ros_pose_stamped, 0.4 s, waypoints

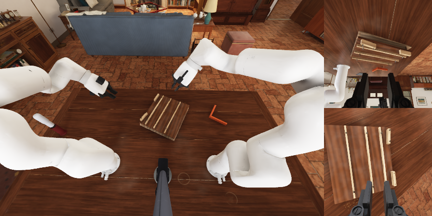R 443 -68 295, -16 48 -86, 49 79 36, 18. L 414 328 250, 0 -64 -77, 100 0 0, 30. Camera -87 2 799, 59 2 -81, 3 -100 0
right_pose: {position: {x: 0.4429, y: -0.0683, z: 0.2952}, orientation: {x: -0.230, y: -0.936, z: -0.224, w: 0.140}}
right_gripper: {position: 0.0175}
left_pose: {position: {x: 0.4143, y: 0.3280, z: 0.2500}, orientation: {x: 0.664, y: 0.665, z: -0.243, w: 0.240}}
left_gripper: {position: 0.0295}

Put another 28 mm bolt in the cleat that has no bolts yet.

right_pose: {position: {x: 0.4668, y: -0.2065, z: 0.3234}, orientation: {x: -0.230, y: -0.899, z: -0.360, w: 0.094}}
left_pose: {position: {x: 0.4142, y: 0.3280, z: 0.2501}, orientation: {x: 0.664, y: 0.665, z: -0.242, w: 0.240}}
